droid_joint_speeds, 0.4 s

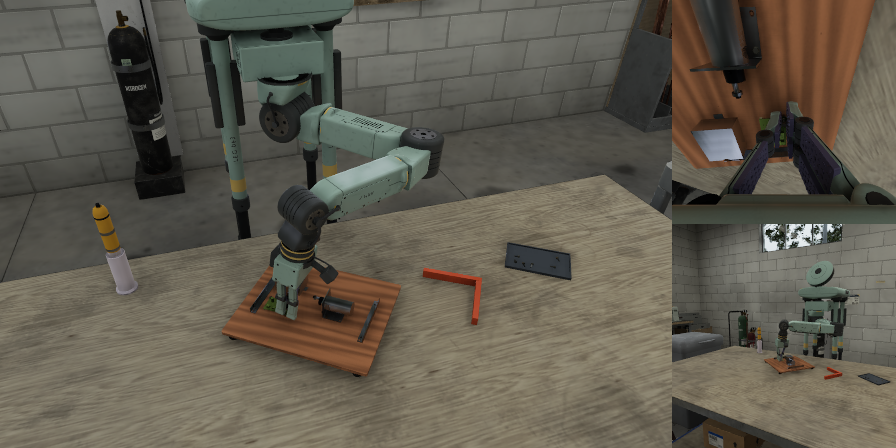R joints -48 88 86 113 84 88 -115, 662 -105 50, -6 -16 -98, 77 -63 6, 6. Torso joints 618. Base. Camera 1392 -207 779, -78 22 -58, 28 96 -1

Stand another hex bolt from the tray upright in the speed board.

[0.00, -0.01, 0.02, 0.00, 0.02, -0.02, 0.00, 1.00, 0.000, 0.000, 0.000, 0.000]
